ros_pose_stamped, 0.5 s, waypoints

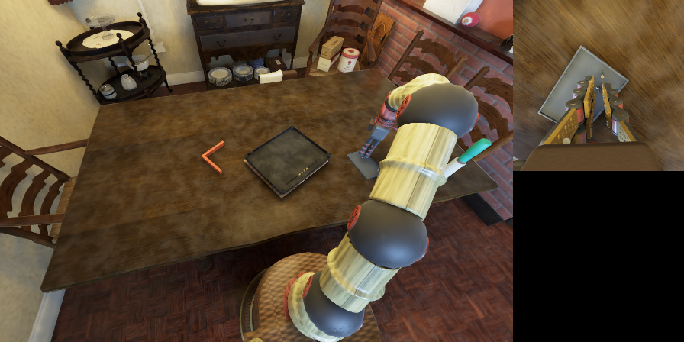R 535 -450 804, 0 0 -100, 74 -67 0, 12. Base. Camera 47 170 1528, 56 -13 -82, -22 -97 0
pose: {position: {x: 0.5352, y: -0.4502, z: 0.8043}, orientation: {x: 0.914, y: 0.407, z: 0.000, w: 0.001}}
gripper: {position: 0.0122}
base: {forward: 0.0000, left: 0.0000, turn_left: 0.000}

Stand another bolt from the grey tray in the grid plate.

pose: {position: {x: 0.5355, y: -0.4501, z: 0.7809}, orientation: {x: 0.928, y: 0.374, z: -0.001, w: -0.001}}
